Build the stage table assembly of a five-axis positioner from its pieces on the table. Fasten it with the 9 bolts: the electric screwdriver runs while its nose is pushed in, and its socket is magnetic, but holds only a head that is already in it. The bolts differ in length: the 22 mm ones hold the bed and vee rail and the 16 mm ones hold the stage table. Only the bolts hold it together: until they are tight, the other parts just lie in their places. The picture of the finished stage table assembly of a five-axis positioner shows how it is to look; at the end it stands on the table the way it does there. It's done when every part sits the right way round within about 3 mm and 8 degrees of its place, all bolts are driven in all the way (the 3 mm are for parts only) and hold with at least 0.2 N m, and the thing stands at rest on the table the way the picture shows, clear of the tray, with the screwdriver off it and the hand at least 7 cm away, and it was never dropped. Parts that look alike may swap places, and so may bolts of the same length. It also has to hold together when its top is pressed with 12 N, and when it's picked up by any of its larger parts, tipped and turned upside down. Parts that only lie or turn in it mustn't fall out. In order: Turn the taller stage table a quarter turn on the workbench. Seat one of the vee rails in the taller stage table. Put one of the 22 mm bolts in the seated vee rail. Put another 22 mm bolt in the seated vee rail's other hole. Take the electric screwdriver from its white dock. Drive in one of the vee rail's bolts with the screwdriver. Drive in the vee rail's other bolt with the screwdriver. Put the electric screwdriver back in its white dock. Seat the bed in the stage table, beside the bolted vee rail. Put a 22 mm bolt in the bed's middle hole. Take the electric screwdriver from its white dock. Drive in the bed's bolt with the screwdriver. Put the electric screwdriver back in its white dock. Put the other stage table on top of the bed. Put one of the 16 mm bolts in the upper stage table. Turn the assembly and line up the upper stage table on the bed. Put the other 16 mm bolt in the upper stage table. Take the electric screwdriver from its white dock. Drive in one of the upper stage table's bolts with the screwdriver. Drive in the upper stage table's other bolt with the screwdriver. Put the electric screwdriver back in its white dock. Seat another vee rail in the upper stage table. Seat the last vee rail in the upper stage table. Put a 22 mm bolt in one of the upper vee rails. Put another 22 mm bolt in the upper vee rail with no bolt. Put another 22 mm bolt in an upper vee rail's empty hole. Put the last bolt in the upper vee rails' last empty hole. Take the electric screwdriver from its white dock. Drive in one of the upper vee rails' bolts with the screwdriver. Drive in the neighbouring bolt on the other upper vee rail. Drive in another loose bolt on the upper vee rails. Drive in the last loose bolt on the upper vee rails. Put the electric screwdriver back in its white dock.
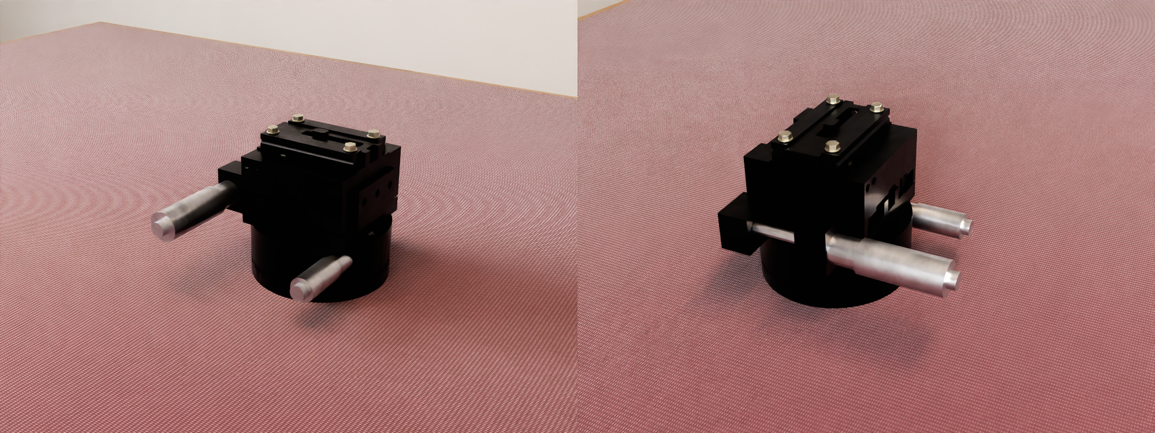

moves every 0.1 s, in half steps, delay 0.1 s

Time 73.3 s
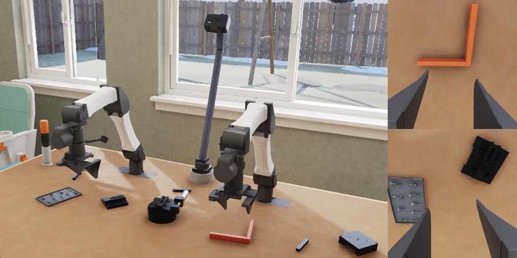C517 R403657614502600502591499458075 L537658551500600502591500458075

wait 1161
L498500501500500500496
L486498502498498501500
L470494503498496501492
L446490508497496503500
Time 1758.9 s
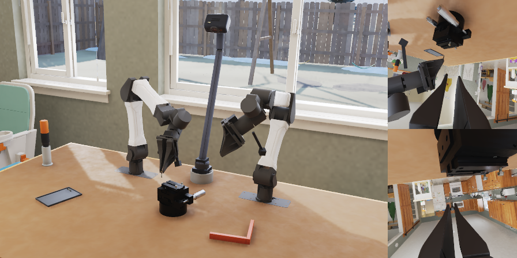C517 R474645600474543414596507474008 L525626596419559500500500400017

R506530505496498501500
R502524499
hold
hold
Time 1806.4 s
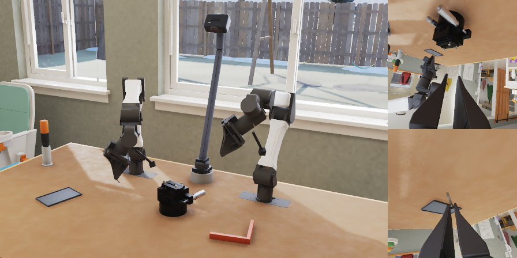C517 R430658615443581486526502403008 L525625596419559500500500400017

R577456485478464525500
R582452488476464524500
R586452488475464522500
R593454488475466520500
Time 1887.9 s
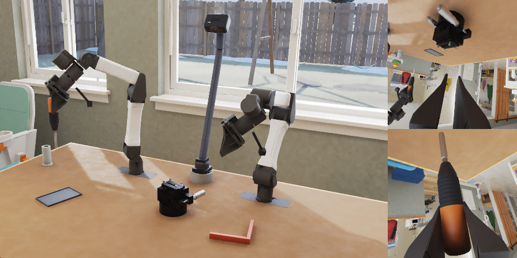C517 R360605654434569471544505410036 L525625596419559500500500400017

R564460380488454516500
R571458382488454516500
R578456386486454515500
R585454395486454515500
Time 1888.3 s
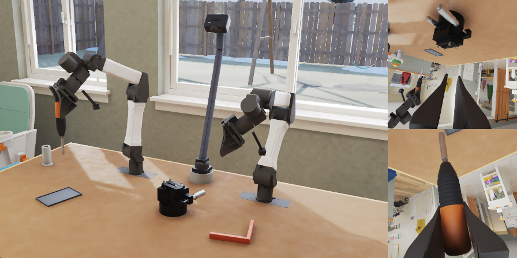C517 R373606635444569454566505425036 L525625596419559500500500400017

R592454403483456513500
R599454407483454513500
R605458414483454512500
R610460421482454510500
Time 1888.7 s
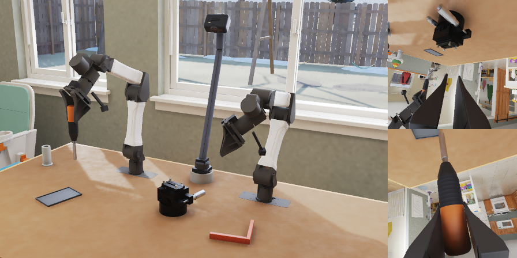C517 R390605620458569441584504446036 L525625596419559500500500400017

R614460428481456508500
R618462435481456508500
R625460443481454506500
R627460451480454504500
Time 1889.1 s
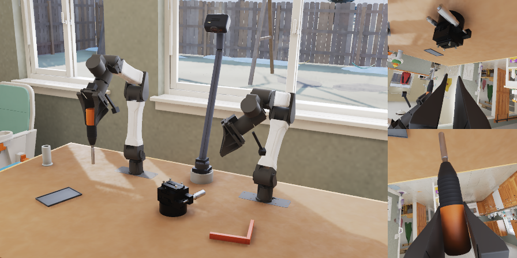C517 R410605610476569432595504470036 L525625596419559500500500400017

R628458453480454504500
R628458453480456502500
R630456446479458500500
R630454439479458500500
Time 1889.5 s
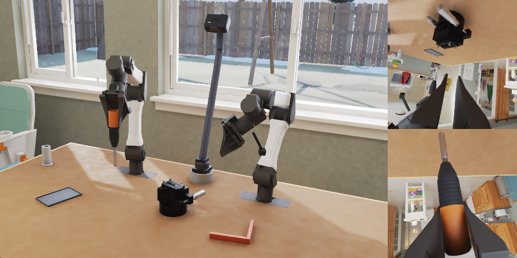C517 R432605604495569428600504496036 L525625596419559500500500400017

R631452437479460498500
R633450443479462498500
R633452451480464496500
R636454461480464496500
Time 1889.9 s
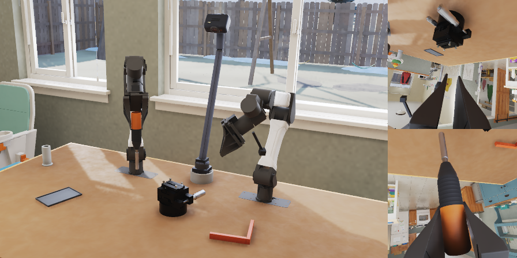C517 R454604597512568428598504519036 L525625596419559500500500400017

R637458469481466493500
R638462479481466493500
R631462485483468493500
R617462494483472493500
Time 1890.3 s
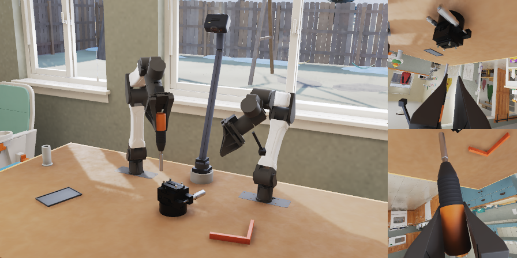C517 R476604594527568432592503539036 L525625596419559500500500400017

R601462494483478491500
R576468496483484491500
R555474494483488491500
R534476488
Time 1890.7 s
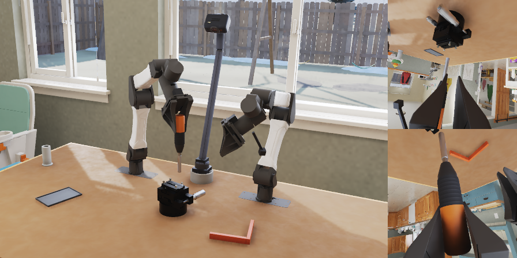C517 R491605595535568436586503551036 L525625596419559500500500400017

R521480485
R510472486
R509460489482500489500
hold
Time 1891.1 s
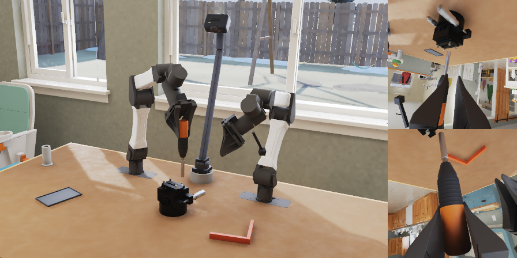C517 R493610595536569437585503552036 L525625596419559500500500400017

hold
hold
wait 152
R507450489
R507454489
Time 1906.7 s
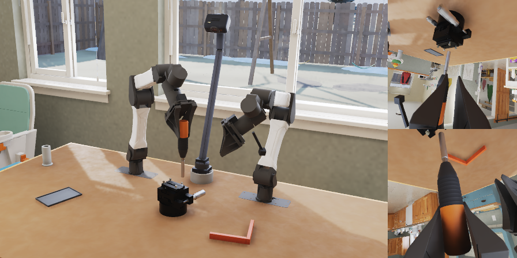C517 R493610595536569437585503552036 L525625596419559500500500400017

R508462491
R508466491
R510468491
R509464487
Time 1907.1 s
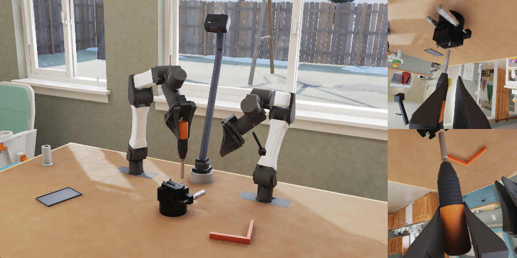C517 R493611595536568437585503552036 L525625596419559500500500400017

R510464484
R510464484
R512466486
R512468484484500490500
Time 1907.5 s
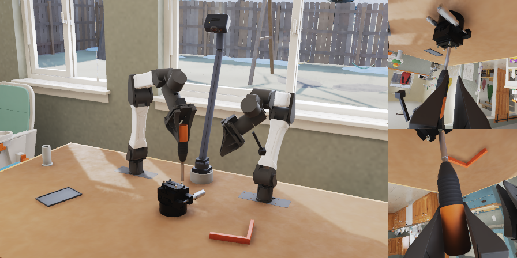C517 R493614595536569437585503552036 L525625596419559500500500400017

R512468484485500492500
R509466483485500492500
R510468484
R513470488488498493500
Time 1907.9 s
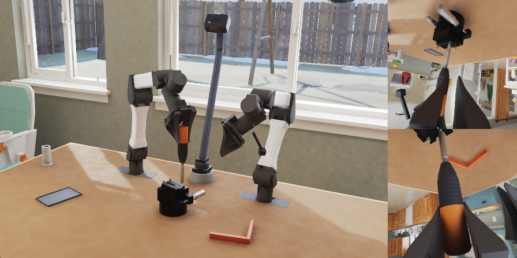C517 R493615595536569437585503552036 L525625596419559500500500400017

R512470490
R508468491489500493500
R503470491
R500470487489502493500
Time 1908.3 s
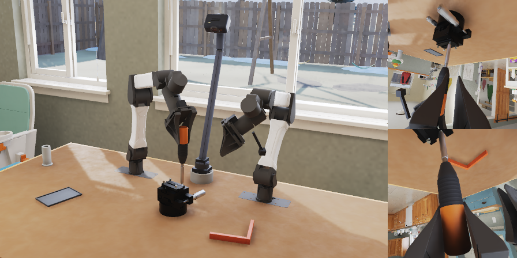C517 R493616595535570438585504552036 L525625596419559500500500400017

R502468487488502493500
R504468484
R507466483487500491500
R514466485
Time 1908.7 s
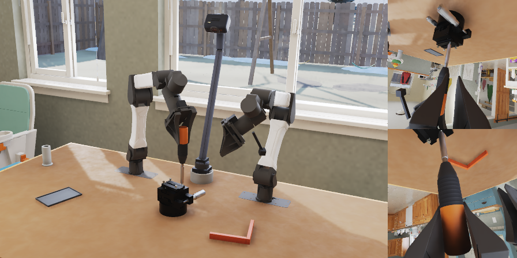C517 R493616595535570437585504552036 L525625596419559500500500400017

R517466488485498492500
R516468491487498491500
R515470493
R507472496489498493500
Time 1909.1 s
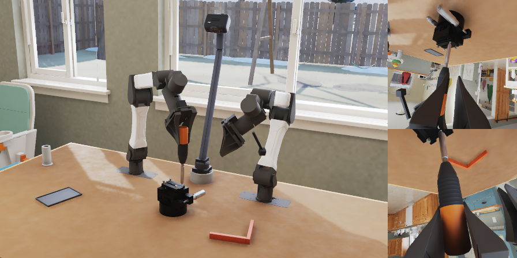C517 R494615595536569438585504552036 L525625596419559500500500400017

R500472494490500495500
R497470489489502493500
R499468484
R502466480487502491500
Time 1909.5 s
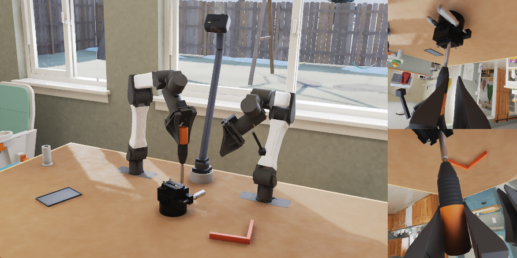C517 R493616595535570438585503552036 L525625596419559500500500400017

R507466481485502492500
R509464487485500492500
R507466489
R507466489488500493500
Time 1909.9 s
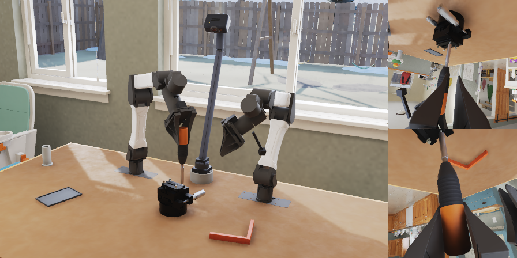C517 R493616595535570438585503552036 L525625596419559500500500400017

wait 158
R505474494490500495500
R499498504500500500500
R491522513507500504500
R487544525517500509500
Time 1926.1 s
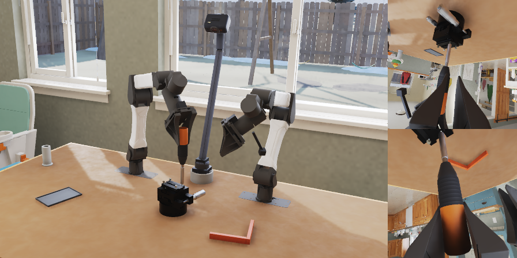C517 R493616595535570438585503552036 L525625596419559500500500400017

R483566539526500515500
R473586548536502521500
R465604563543502525500
R455620579553500530500
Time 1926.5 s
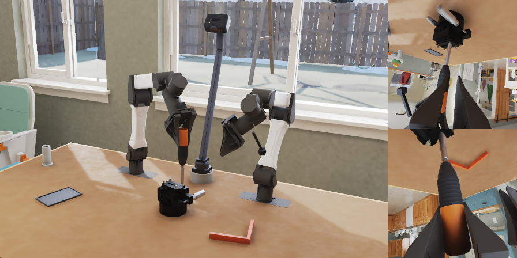C517 R493618595535570438585503552036 L525625596419559500500500400017

R452632584559500534500
R454630583
R452630582
hold
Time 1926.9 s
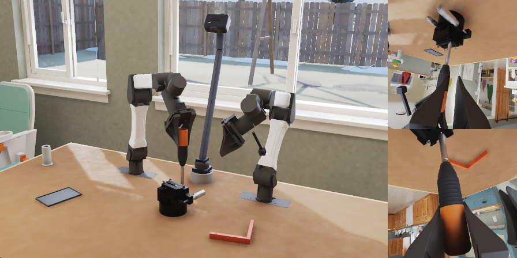C517 R493618596535570438585503552036 L525625596419559500500500400017

R457630580
hold
hold
hold
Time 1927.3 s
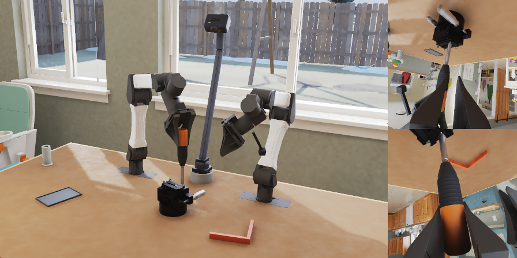C517 R493619596536570438585503552036 L525625596419559500500500400017

hold
hold
R455628579
hold
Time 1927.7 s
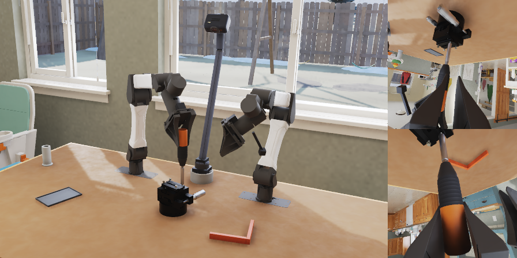C517 R493619596535570438585503552036 L525625596419559500500500400017

hold
hold
R455628579
hold
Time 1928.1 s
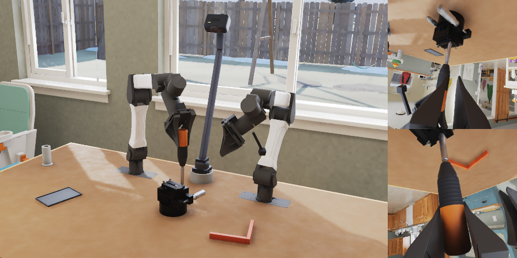C517 R493619596535570438585503552036 L525625596419559500500500400017

R456628580
hold
R453630579
hold
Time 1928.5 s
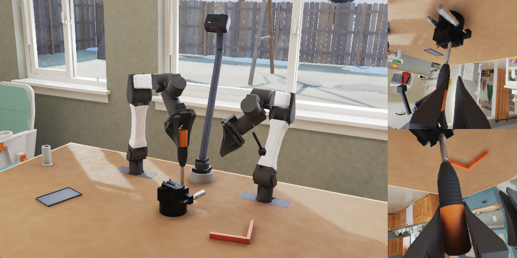C517 R493619596535570438585503552036 L525625596419559500500500400017

hold
hold
R456630580
hold
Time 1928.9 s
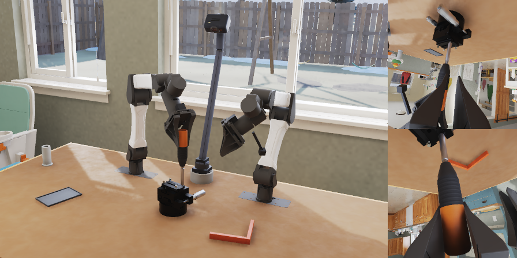C517 R493619596535570438585503552036 L525625596419559500500500400017

hold
hold
R454628581
hold
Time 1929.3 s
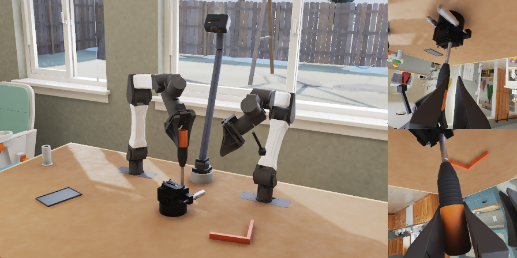C517 R493620596536570438585503552036 L525625596419559500500500400017

hold
R456628580
hold
R454628581
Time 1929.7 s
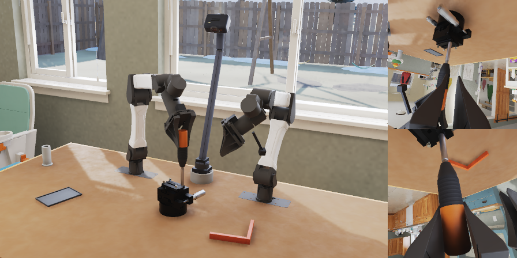C517 R493620596535570438585503552036 L525625596419559500500500400017

hold
hold
hold
R454628581
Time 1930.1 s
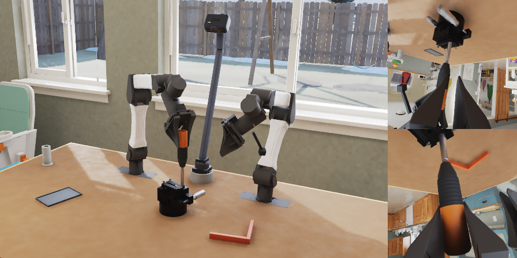C517 R493620596535570438585503552036 L525625596419559500500500400017

hold
hold
hold
hold
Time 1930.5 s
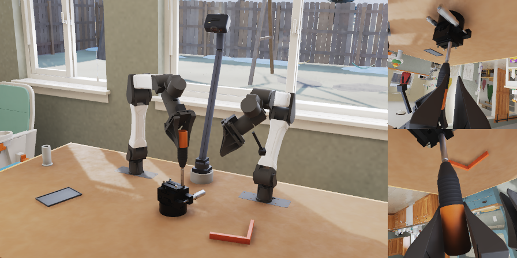C517 R493620596535570438585503552036 L525625596419559500500500400017

hold
hold
hold
hold
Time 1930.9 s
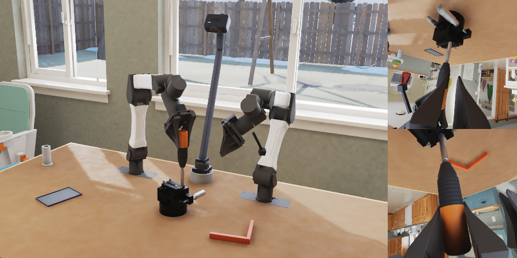C517 R493620596536570438585503553036 L525625596419559500500500400017

hold
hold
hold
hold
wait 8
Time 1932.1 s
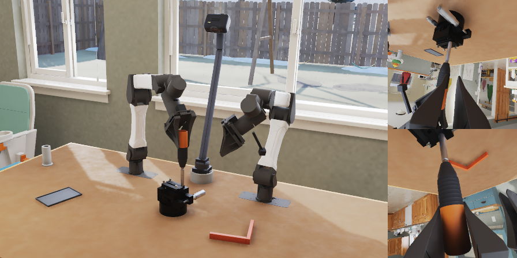C517 R493620596536570438585503553036 L525625596419559500500500400017

hold
hold
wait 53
R455624579
R462604566551502529500
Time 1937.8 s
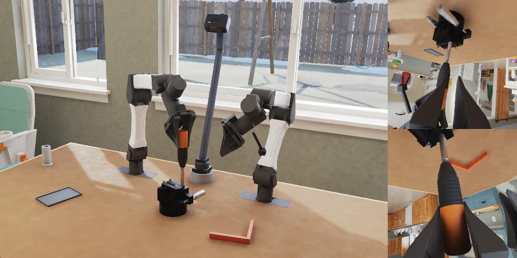C517 R493620596536570438585503553036 L525625596419559500500500400017

R470582551541502523500
R481560539531502518500
R485540526523502514500
R491520513513502509500
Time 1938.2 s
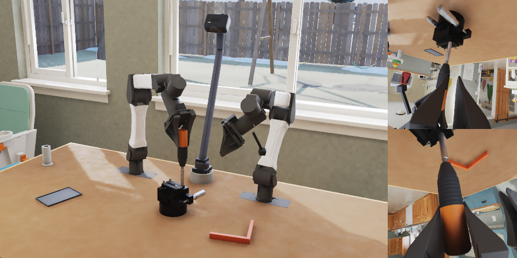C517 R493619595536569437585503552036 L525625596419559500500500400017

R499496504503500503500
R505472494493500496500
R508448485485502492500
R510434484483502491500
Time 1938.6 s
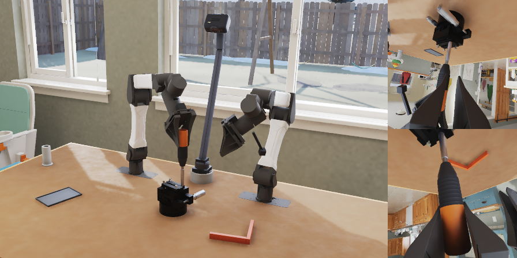C517 R493618595536569437585503552036 L525625596419559500500500400017

R508424485
R503408482
R499392482479502487500
R491380476475506487500
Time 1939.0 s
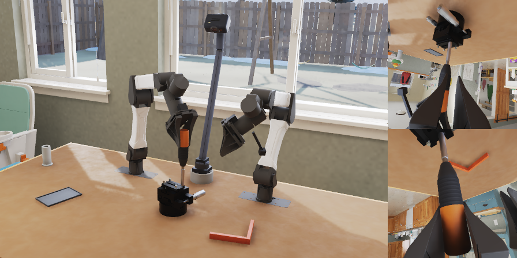C517 R493617593534572439586503551036 L525625596419559500500500400017

R482390468475510487500
R480430462480510489500
R484470461485508492500
R490490466488508493500
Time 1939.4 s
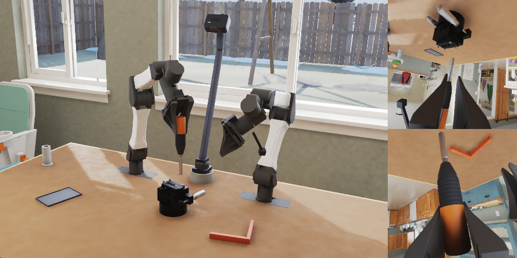C517 R490606591533567433588503548036 L525625596419559500500500400017

R496494468
R501484475
hold
hold
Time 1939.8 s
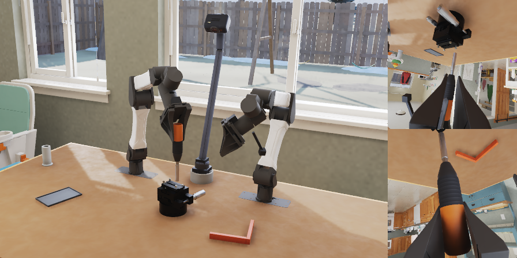C517 R488612589531569435589504545036 L525625596419559500500500400017

hold
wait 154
R504452484
R504456484
R502460485481502491500
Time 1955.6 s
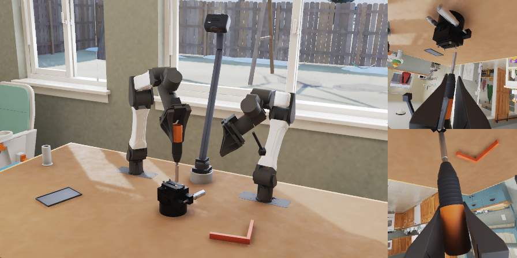C517 R488612588530569434589503545036 L525625596419559500500500400017

R504460484
R503462482
R503462482
R504464484483500491500
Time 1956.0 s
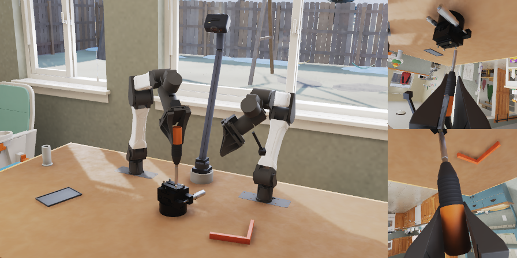C517 R487614588530569434589504545036 L525625596419559500500500400017

R505466484485500492500
R507464483
R509464483485500492500
R510466486
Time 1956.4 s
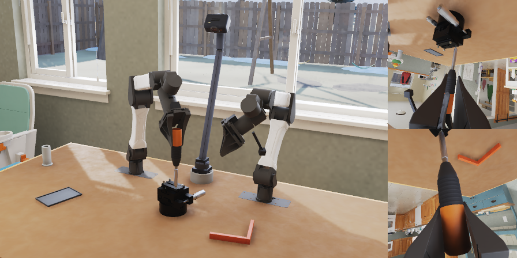C517 R488616588530570435589504545036 L525625596419559500500500400017

R512470490488498493500
R508472491
R504472493490500495500
R501472489
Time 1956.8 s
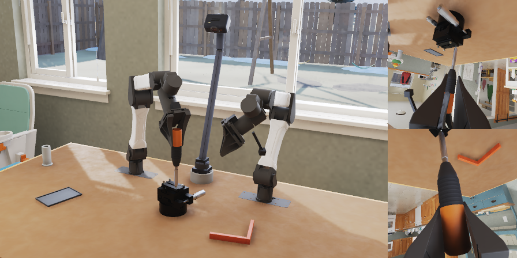C517 R488616588530570435589503545036 L525625596419559500500500400017

R498470488490500495500
R499470484488502493500
R500468481486502494500
R507468481486500494500
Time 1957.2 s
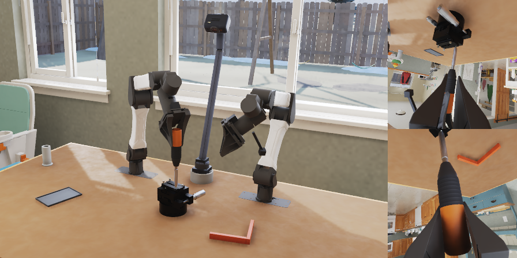C517 R487616588530570435589503545036 L525625596419559500500500400017

R514466485486498494500
R513466488486498494500
R514468492
R509470495488498495500
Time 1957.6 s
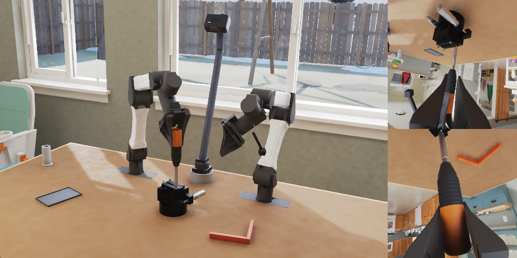C517 R488616588530570435589503545036 L525625596419559500500500400017

R503472495490500495500
R497472490
R494472487490502495500
R495470483488502495500
